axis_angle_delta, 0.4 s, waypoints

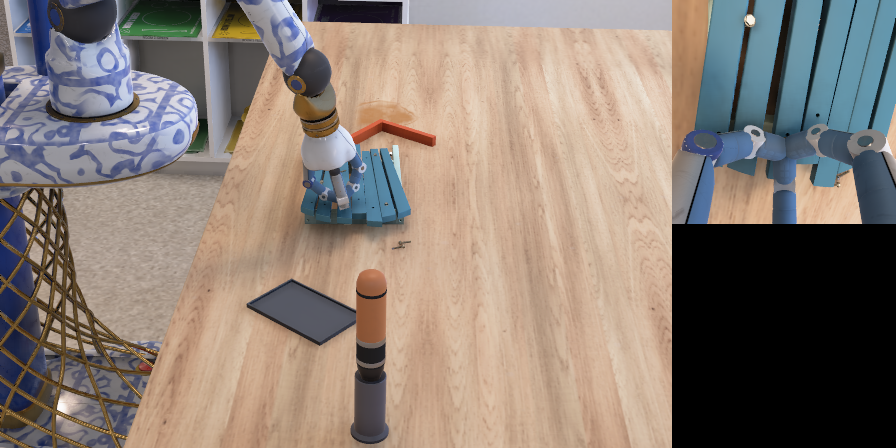R 500 -120 43, 20 17 -96, 95 -28 15, 0, tips 0 -5 132, 6 4 132, -5 4 131. Base. Camera 615 -1759 903, -7 87 -48, 100 8 0

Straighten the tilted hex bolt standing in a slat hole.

position: 0.0 0.0 0.0; thumb: 0.0 0.6 -0.4; index: -0.8 -0.5 -0.7; middle: 0.7 -0.5 -0.6
base: 0.0 0.0 0.0
